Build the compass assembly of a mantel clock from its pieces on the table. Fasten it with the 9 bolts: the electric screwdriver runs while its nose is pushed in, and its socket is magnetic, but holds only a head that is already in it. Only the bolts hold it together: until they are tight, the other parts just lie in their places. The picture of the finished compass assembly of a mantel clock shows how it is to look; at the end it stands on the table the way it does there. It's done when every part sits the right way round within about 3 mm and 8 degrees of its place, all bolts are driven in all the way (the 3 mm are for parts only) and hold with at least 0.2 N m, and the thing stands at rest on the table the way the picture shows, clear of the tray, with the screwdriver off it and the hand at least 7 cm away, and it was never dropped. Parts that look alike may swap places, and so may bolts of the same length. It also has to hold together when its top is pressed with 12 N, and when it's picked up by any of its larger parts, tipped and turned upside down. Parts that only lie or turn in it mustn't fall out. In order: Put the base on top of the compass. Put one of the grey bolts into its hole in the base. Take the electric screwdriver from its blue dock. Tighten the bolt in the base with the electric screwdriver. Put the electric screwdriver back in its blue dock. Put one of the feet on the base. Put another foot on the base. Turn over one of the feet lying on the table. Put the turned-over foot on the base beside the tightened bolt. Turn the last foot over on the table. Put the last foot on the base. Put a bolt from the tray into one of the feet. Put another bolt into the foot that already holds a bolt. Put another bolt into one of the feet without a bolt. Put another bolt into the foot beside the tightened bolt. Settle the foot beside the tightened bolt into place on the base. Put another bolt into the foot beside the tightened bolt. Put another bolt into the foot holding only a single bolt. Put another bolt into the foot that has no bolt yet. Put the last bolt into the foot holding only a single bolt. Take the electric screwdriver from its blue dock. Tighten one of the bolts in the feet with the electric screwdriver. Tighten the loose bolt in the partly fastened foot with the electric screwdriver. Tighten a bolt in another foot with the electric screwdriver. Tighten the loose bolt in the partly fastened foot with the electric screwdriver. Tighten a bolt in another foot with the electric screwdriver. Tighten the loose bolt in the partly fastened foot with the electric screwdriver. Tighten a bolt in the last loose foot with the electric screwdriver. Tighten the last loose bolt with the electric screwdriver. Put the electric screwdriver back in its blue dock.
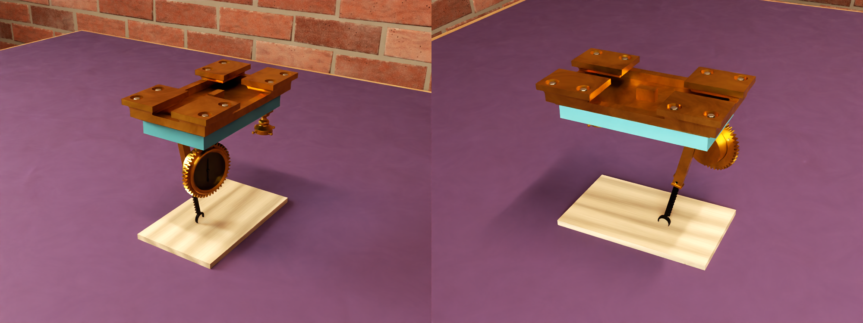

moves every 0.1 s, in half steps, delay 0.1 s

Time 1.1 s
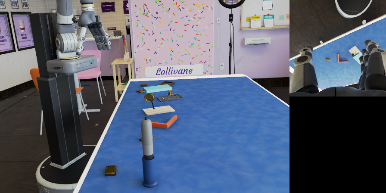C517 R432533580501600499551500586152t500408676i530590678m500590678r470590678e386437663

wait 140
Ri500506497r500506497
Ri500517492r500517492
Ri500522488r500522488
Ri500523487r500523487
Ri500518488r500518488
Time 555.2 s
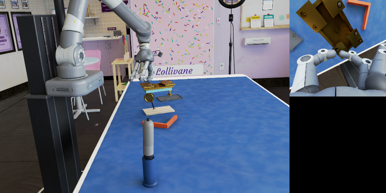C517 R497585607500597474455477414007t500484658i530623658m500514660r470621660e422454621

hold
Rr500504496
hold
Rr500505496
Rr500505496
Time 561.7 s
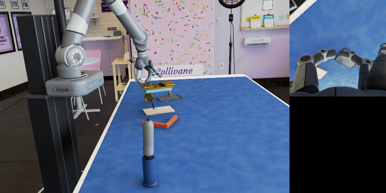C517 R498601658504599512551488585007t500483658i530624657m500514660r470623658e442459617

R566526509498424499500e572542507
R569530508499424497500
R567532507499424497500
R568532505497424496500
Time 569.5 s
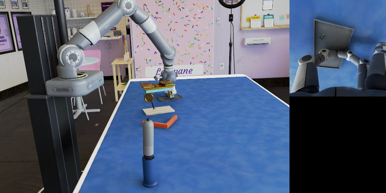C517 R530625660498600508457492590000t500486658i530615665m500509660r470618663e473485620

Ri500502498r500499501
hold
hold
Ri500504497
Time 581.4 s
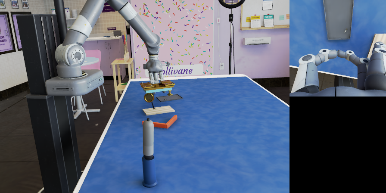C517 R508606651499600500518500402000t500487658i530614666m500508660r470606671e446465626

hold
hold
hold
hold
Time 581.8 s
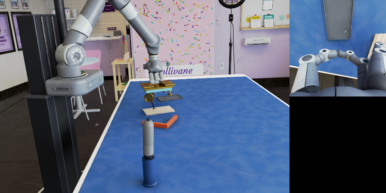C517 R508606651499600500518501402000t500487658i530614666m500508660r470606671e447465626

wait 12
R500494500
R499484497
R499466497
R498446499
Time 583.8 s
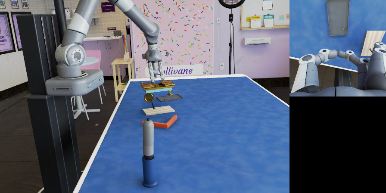C517 R508586650499600501518501402000t500487658i530614666m500508660r470606671e437457618

R502438486502494501500
R509450462505488498500
R517464431511480496500
R521476408515474496500
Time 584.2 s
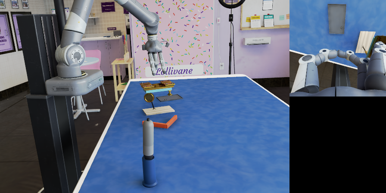C517 R510575642501600505527505404000t500487658i530614666m500508660r470606671e432452609

R523482398519472498500
R526482397519470498500
R524484405516472499500
R521492417515474501500
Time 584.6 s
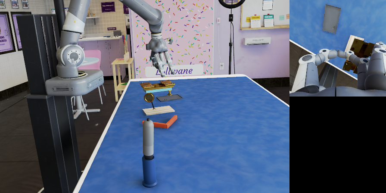C517 R516571618500598520550518415000t500487658i530614666m500508660r470606671e432450597

R516506437512480499500
R510522460507488499500
R504532482
R502538496500498500500
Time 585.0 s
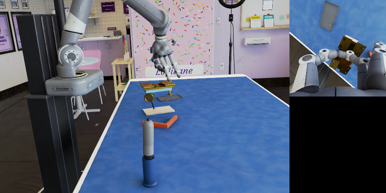C517 R518575611499597525557522420000t500487658i530614666m500508660r470606671e438451595

R501536503
R496530503
R497518501
hold
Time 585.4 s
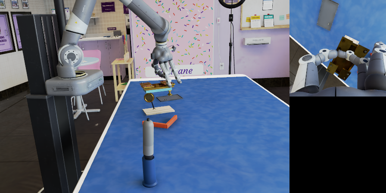C517 R517581611498597525557522421000t500487658i530614666m500508660r470606671e441453596

R500500500
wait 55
R500504500
R500508500
R500512500
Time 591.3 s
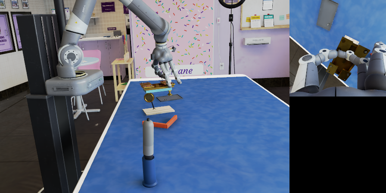C517 R518582611499597525557521421000t500487658i530614666m500508660r470606671e442453596

R500512500
hold
R500502500
hold
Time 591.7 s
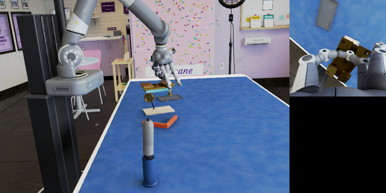C517 R518584612498597525557522421000t500487658i530614666m500508660r470606671e443454596

hold
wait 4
R500498500499500502500
hold
R500500500499500502500
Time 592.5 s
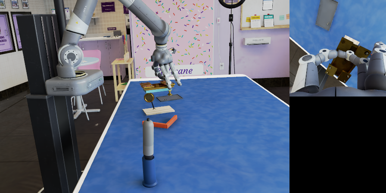C517 R518584612498597525557522421000t500487658i530614666m500508660r470606671e443454596

hold
hold
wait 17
R500504500
R500510500e501510503
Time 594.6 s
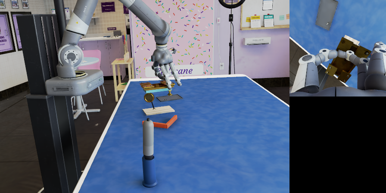C517 R518584611497597524557522421000t500487658i530614666m500508660r470606671e443454596

hold
R499502502
hold
hold
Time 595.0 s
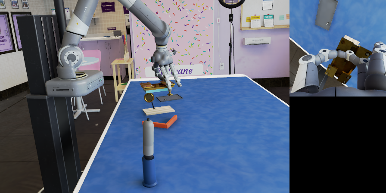C517 R518585612497597524557522421000t500487658i530614666m500508660r470606671e443455597

hold
hold
hold
hold
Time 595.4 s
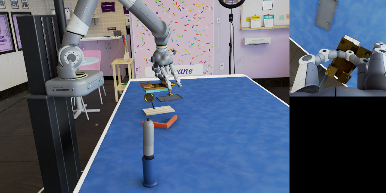C517 R518585612497597524557522421000t500487658i530614666m500508660r470606671e443455597

hold
hold
hold
hold
hold
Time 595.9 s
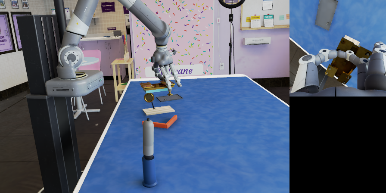C517 R518585612497597524557522421000t500487658i530614666m500508660r470606671e443455597

Rm500497499
hold
Rt500502499m500498499
Rt500501500m500499500
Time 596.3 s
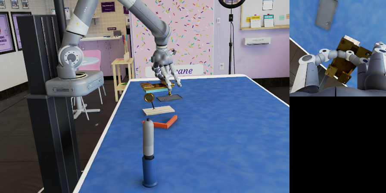C517 R518585612497597525557522421000t500487658i530614666m500508660r470606671e443455597

Rt500499500m500501500
Rt500498500m500502500
Rt500496500m500504500
Ri500504497m500506500r500507496
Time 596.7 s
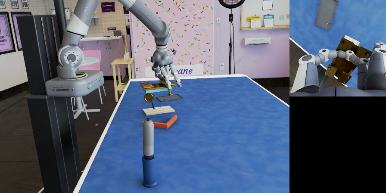C517 R518585612497597525557522421000t500486658i530614666m500509660r470606671e443455597

Ri500507494r500513492
Ri500506495r500514490
Ri500505496r500511491
Ri500505496
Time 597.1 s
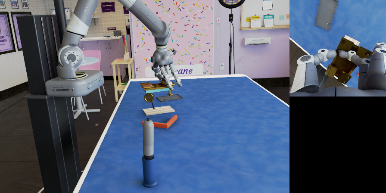C517 R518585612497597524557522421007t500484658i530617663m500514660r470618663e443455597

Ri500505496r500507494
Ri500505495
hold
Ri500504496r500504496
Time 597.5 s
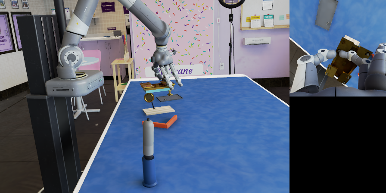C517 R518585612497597525557522421007t500484658i530621661m500514660r470622659e443455597

hold
Ri500505496r500502498
Ri500505496r500504496
hold
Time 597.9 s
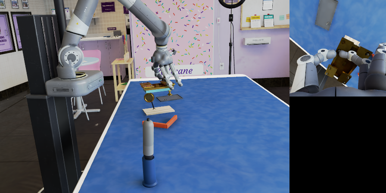C517 R518585612497597525557522421007t500484658i530624658m500514660r470621660e443455597

Ri500501499
Ri500501499
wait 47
R501494498
R499486497
R499468497
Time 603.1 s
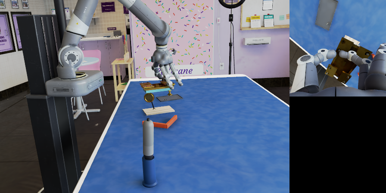C517 R518584611497597525557522421007t500484658i530623658m500514660r470622660e442455596

R498448499
R499450506497492501500
R503468517496482500500
R513504535492466498500
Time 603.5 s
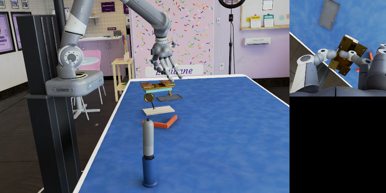C517 R518574613496597523562520424007t500484658i530623658m500514660r470622660e438453596

R520544551488446497500
R523570564485434495500
R521576567486430491500
R519576568488428488500
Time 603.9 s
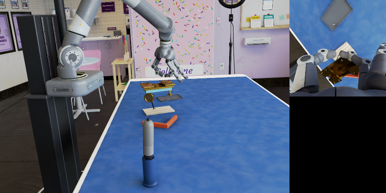C517 R522587626492599510591511459007t500484658i530623658m500514660r470622660e449460604

R519576564489428486500
R521572563492432485500
R522566557495440487500
R516562545497452488500
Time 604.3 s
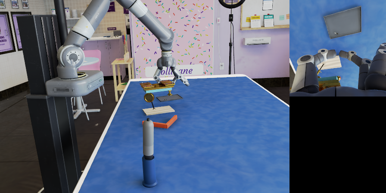C517 R527603639499600501600501509007t500484658i530623658m500514660r470622660e459468613

R511562529498468490500
R504560515501482494500
R498554504
R497544496501500498500
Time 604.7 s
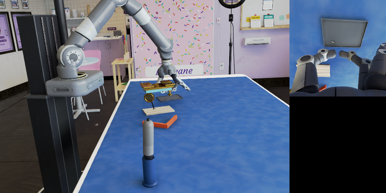C517 R528616643503600500597497526007t500484658i530623658m500514660r470622660e465475617

R499532497
R501518498
hold
R500500500
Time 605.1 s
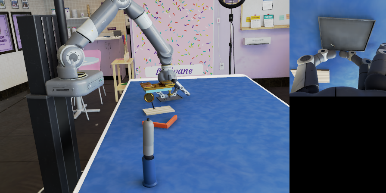C517 R528621643503600500597497525007t500484658i530623658m500514660r470622660e467477618

hold
hold
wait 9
R502504501
R504510502
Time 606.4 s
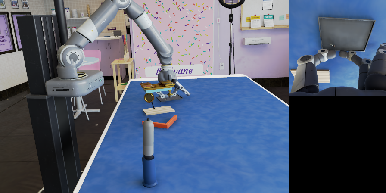C517 R528621643503600500597497525007t500484658i530623658m500514660r470622660e467477618

R501512503
R501514503
R499512506
R498506510
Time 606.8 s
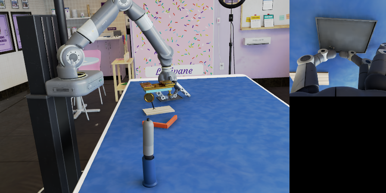C517 R529624644503600500597497525007t500484658i530623658m500514660r470622660e468479619

R497502512
R498502514
R498502514
R498500514
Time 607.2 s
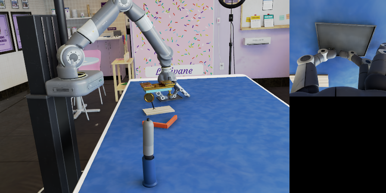C517 R528625647503600500597497525007t500484658i530623658m500514660r470622660e468480621

R499500513
R497498512
R499488502
R502476490
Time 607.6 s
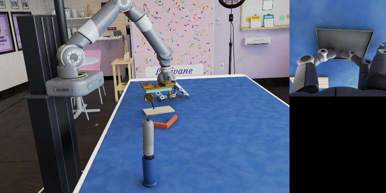C517 R528624649503600500597497525007t500484658i530623658m500514660r470622660e467480622

R504474482
R503480484
R501488489
hold
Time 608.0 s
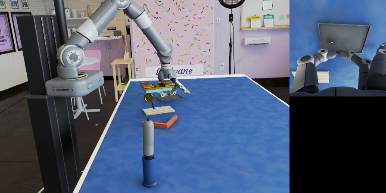C517 R528619646503600500597497525007t500484658i530623658m500514660r470622660e466477619

hold
hold
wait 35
R500490500
R498472499500498500500
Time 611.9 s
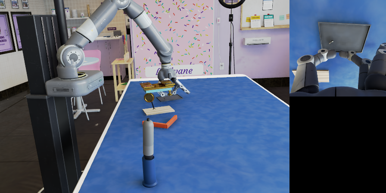C517 R528619646503600500597497525007t500484658i530623658m500514660r470622660e465476619

R497466501500484500500
R496476503500462500500
R497490505500444500500
R496498505500434500500
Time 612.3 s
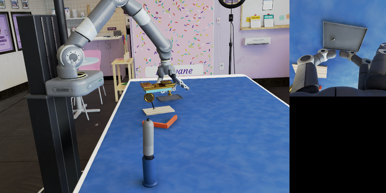C517 R528613646503600501590496544007t500484658i530623658m500514660r470622660e464473615

R496500505500430500500
R495502506500428500500e510504483
R495504506499428502500
R493504506499428502500
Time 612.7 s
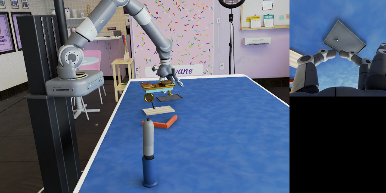C517 R526614648502600502547497588007t500484658i530623658m500514660r470622660e467474610

R495502502500428500500
R494502504500430500500
R493502506500428500500
R493502506500428500500
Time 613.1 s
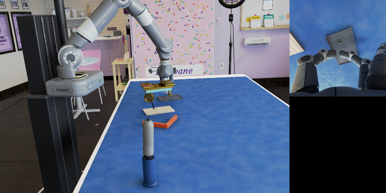C517 R525614649501600503500497600007t500484658i530623658m500514660r470622660e470475605

R494502504500430500500
R497502505500430500500
R497502507500428500500
R496502505500428500500
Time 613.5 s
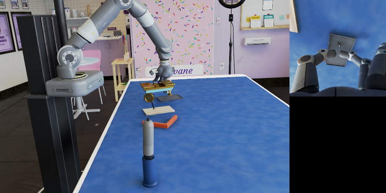C517 R524615650499600503447497585007t500484658i530623658m500514660r470622660e473477601

R496502505500430500500
R495504506500430500500
R496510505500440500500
R496522505500458500500
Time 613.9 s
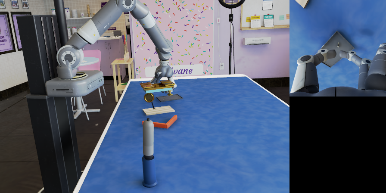C517 R523615652498600502411497545007t500484658i530623658m500514660r470622660e476480598

R499530502500478500500
R502528501500492500500
R500518500
hold
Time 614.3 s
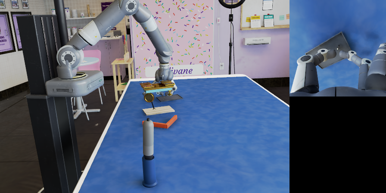C517 R523621652497600502405497531007t500484658i530623658m500514660r470622660e479484598

hold
hold
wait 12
R500502500
R498508499
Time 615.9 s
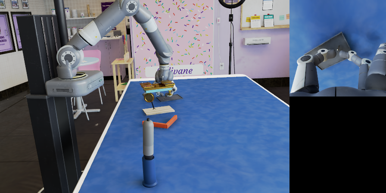C517 R523622652498600502405497531007t500484658i530623658m500514660r470622660e479484598

R498514499
R498514499
R498510499
R498506499
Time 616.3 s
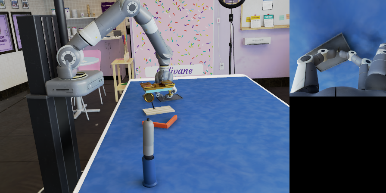C517 R523624652497600502405497531007t500484658i530623658m500514660r470622660e480485599

hold
hold
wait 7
R499498497
hold
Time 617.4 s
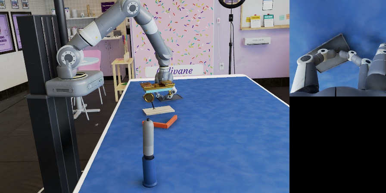C517 R523625652498600502405497531007t500484658i530623658m500514660r470622660e480485599

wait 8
Rt500502500m500498500r500503497
Rt500505500m500495500
hold
Rt500504500m500495500
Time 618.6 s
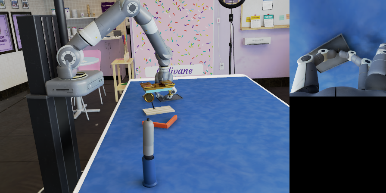C517 R522625652498600502405497531000t500487658i530623658m500511660r470621660e480485599

Rt500504500m500496500
Rt500500499i500501499m500498499r500503497
Rt500501498i500498502m500497497r500500499
Ri500496503m500497497r500499501
